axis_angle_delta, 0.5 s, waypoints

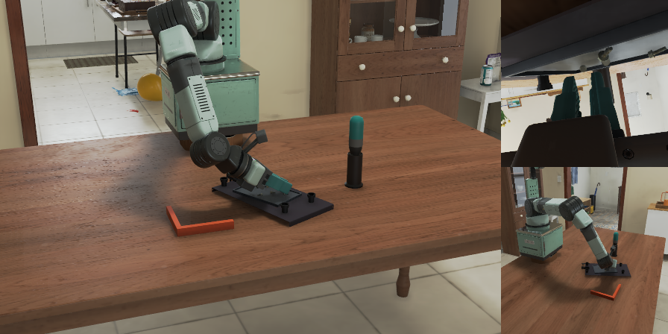R 501 47 43, -5 84 -53, -100 -6 0, 15. Camera 1975 -529 685, -89 30 -35, 32 95 -1

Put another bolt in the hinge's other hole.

position: -0.2 0.0 -0.6; rotation: -0.70 -0.61 0.35 0.2
